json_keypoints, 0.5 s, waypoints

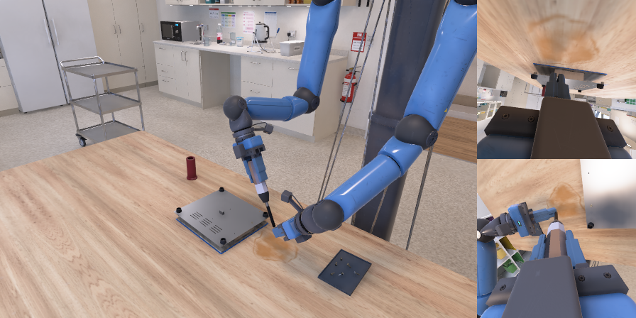R 449 -114 212, -1 49 -87, -1 -87 -49, 33. L 449 -17 65, -1 -72 -69, 100 -1 0, 2. Base. Camera 1034 516 694, -56 -70 -44, -78 63 0
{"right": {"points": [449.5, -173.1, 316.1, 449.1, -90.9, 224.7, 448.8, -136.9, 198.6]}, "left": {"points": [449.6, 69.6, 148.0, 459.8, -17.5, 65.3, 438.2, -17.3, 65.4]}, "base": [0.0, 0.0, 0.000]}

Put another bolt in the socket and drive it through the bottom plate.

{"right": {"points": [445.6, -174.8, 315.9, 445.9, -96.9, 222.2, 445.6, -134.2, 201.0]}, "left": {"points": [449.6, 69.5, 148.9, 458.8, -18.0, 66.7, 438.8, -17.8, 66.7]}, "base": [0.0, -0.1, 0.000]}
